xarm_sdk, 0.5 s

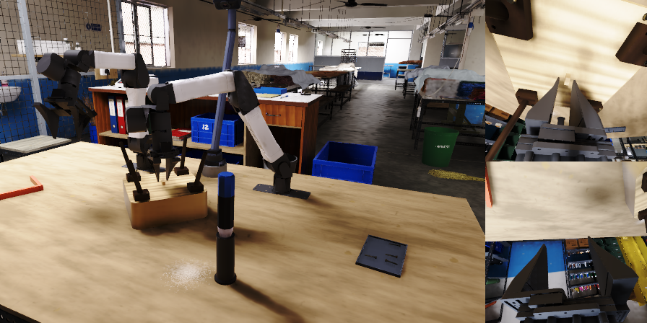R 410 -299 973, 53 20 -83, -34 94 1, 74. L 349 7 862, 13 12 -98, -74 67 -1, 24. Camera 1135 604 1220, -88 -37 -30, -39 92 2
right.set_servo_cartesian([410.0, -298.8, 972.8, 179.6, 34.4, -160.5])
right.set_gripper_position(843)
left.set_servo_cartesian([349.5, 7.1, 862.1, -179.1, 10.2, -131.9])
left.set_gripper_position(277)

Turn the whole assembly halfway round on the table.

right.set_servo_cartesian([409.9, -298.8, 972.8, 179.5, 34.3, -160.5])
left.set_servo_cartesian([347.8, 8.0, 861.1, -179.5, 10.2, -132.0])
left.set_gripper_position(0)
